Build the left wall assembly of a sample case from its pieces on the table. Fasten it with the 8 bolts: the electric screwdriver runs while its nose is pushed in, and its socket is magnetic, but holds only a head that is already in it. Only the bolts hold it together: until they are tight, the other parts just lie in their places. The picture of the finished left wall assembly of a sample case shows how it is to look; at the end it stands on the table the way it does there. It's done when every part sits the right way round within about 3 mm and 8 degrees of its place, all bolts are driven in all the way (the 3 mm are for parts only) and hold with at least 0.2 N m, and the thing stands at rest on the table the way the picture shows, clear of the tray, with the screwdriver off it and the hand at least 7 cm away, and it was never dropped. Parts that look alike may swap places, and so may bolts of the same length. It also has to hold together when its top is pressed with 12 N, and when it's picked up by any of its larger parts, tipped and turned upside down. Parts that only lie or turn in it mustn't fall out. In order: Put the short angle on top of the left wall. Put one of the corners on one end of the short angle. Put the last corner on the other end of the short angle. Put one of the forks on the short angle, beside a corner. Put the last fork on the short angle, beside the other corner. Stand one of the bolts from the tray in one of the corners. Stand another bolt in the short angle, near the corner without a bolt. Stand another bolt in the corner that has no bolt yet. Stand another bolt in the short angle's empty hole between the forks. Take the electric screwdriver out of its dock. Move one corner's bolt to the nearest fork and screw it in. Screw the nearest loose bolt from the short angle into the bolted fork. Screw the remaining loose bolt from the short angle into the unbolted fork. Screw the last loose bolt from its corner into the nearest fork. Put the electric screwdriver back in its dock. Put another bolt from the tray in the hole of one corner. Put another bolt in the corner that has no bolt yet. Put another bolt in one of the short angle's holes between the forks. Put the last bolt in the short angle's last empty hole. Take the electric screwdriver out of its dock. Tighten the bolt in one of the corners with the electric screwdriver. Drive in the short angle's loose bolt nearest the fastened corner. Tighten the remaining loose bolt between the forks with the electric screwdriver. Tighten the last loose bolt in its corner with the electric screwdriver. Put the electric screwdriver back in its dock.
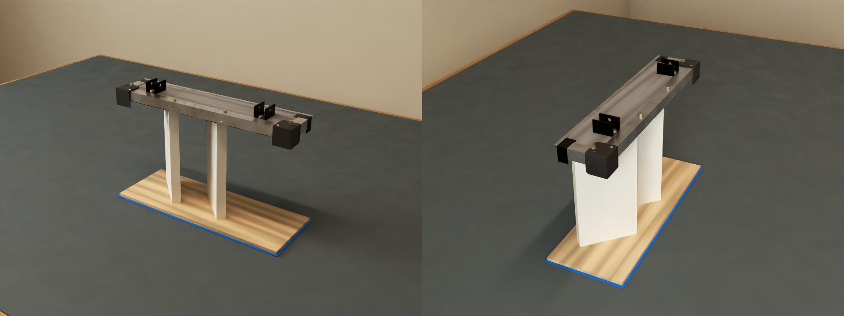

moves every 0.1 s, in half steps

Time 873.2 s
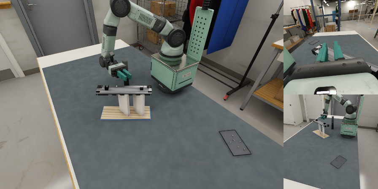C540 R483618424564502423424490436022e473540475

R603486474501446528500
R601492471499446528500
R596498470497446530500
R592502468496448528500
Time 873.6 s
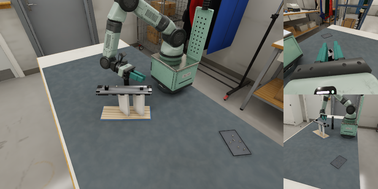C540 R506616417587520455460476411022e482531463

R591506464493446528500
R590510462490446528500
R581512465489450526500
R580514466487448525500
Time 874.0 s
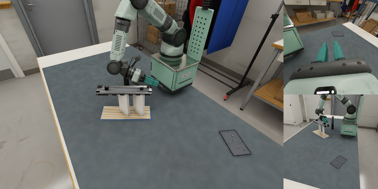C540 R524618410593535488501465406022e493527451

R580518466486448523500e560492438
R581520465486448523500
R584524465483448523500
R583528463482448522500
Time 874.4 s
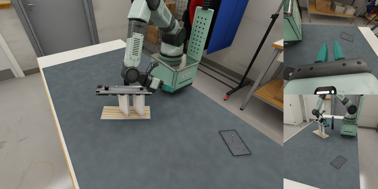C540 R541622403585550517541459418022e505526439

R581530465481448520500
R581530465481448520500
R580530466481448517500
R580530466479446516500
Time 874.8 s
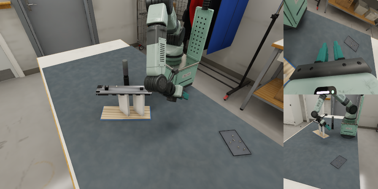C540 R558629396567564538572457446022e519528428

R577532466479448516500
R581534465479448516500
R582538466478448514500
R581540467478446512500
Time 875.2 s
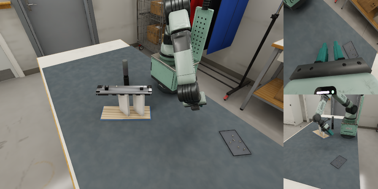C540 R574636389543576548590460484022e535533419

R581540467478446512500
R575540470479446513500
R574542471478446512500
R574544471478446509500
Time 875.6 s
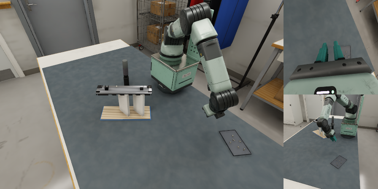C540 R590645383517586548591468526022e553541413

R569544472478446509500
R568544474480446510500
R568544474480446510500
R564544472480446507500
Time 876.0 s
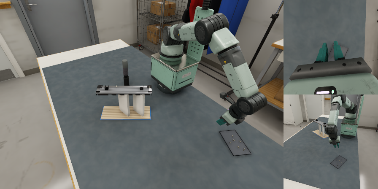C540 R604654378494593537575479563022e571549411

R561546469480444507500
R557548468480444507500
R553550469480446507500
R547550468481450509500
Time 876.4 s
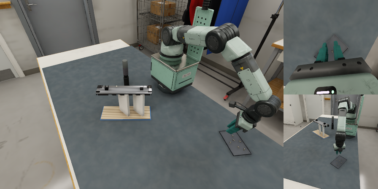C540 R615664371478596519546493589022e585559412

R540550475484458506500
R526546482490470504500
R511536488494486503500
R507530496
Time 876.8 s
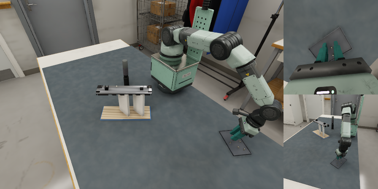C540 R620672368473596509529500596022e593568414

R501518499
R500512500
R500506500
hold
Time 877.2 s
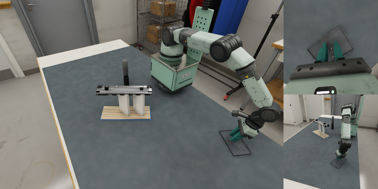C540 R621675368473596508529500596022e594570413

hold
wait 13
R500500500500498500491
R499504501499496499500
R499508501500494497500
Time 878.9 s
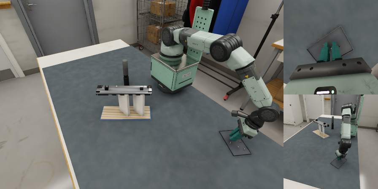C540 R620675368473596507528500596013e594570413

R499510501
R500510500
R501510499
R500508497
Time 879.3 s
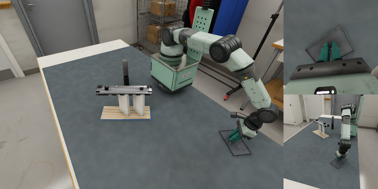C540 R621677368474596508526499596013e594571413

R500506500
R500506500
R501506501
R500504500
hold
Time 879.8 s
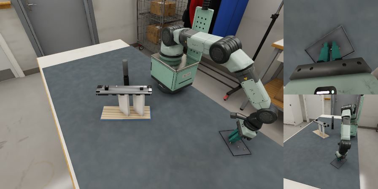C540 R621678368474596508526500596013e594572413

hold
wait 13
R499504501500500500487
hold
hold
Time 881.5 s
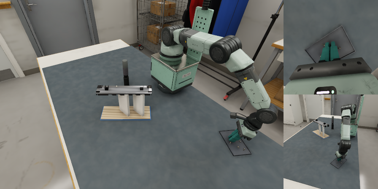C540 R620678368474596507526500596006e594572413

hold
hold
hold
R501504501
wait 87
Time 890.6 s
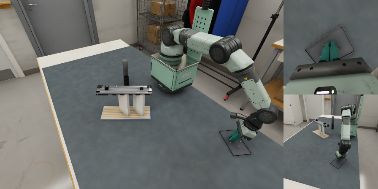C540 R621678368474596507526500596006e594572413

hold
hold
hold
hold
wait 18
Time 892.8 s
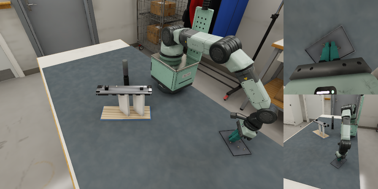C540 R621678368474596507526500596006e594572413

hold
hold
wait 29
R499502501
R499494501
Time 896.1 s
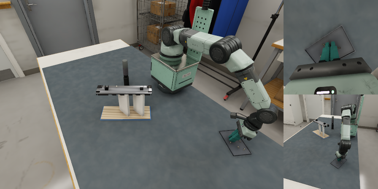C540 R621678368474596507526500596006e594572413

R494480503501504501500
R485460508503512500500
R471444515507524499500
R451436523513538496500
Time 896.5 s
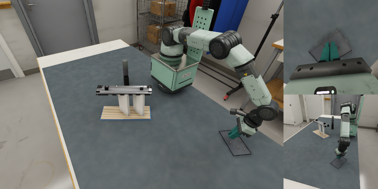C540 R617671370475596512535498594006e591565413

R433434528517550498500
R422434530519556497500
R419436530520558495500
R416440527520556495500
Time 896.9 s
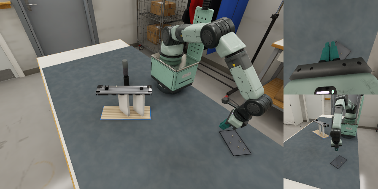C540 R602657375485594531566486574006e576552411

R415442525520556495500
R411442527519556494500
R411448527519554494500
R407450528520556493500
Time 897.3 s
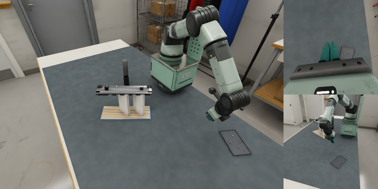C540 R587647380501590544586477545006e558542412

R408454529519556491500
R402452529519556491500e414460527
R405456529519554491500
R405458529518554490500
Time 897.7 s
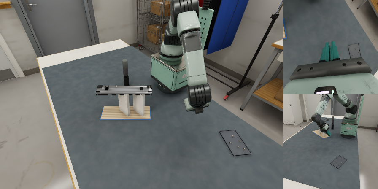C540 R565636386528582550595468499006e540534417

R402460529518554490500
R404462528518554490500
R404464528518554487500
R408466529516554485500
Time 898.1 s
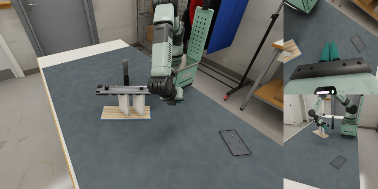C540 R545628392553573543584463460006e523529425

R411466529516554485500
R408468532516556485500
R411472529515554484500
R411478529514554482500
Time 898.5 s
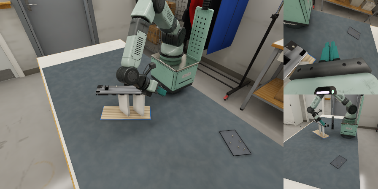C540 R527622398574562525557462427006e509527435

R412480528514554482500
R409482528512554481500
R412484528512554481500
R408484529511554479500
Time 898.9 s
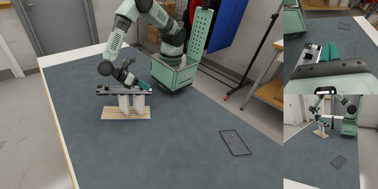C540 R508618404587550499519464409006e496529445

R411486527508554479500
R411490527507554478500
R411492527507554478500
R411494527507554478500
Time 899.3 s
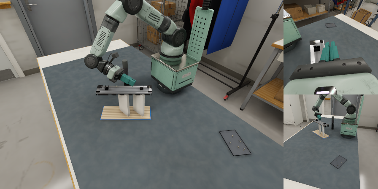C540 R489615409587537467478470407006e485532456

R415496525504554478500e462520545
R411500527501554477500
R411500527500554476500
R409504528500554476500
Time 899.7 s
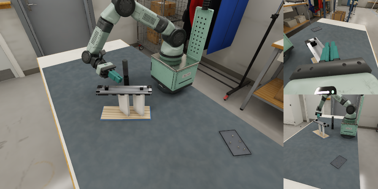C540 R471615414574525437441479422006e477537465

R411506527498556477500
R410512522496556477500
R414516515494552478500
R419520511493552480500
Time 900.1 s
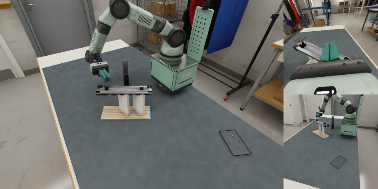C540 R453617419547513413413490451006e471542476

R430522509494546481500
R450528504495534486500
R470532503496522493500
R487528501
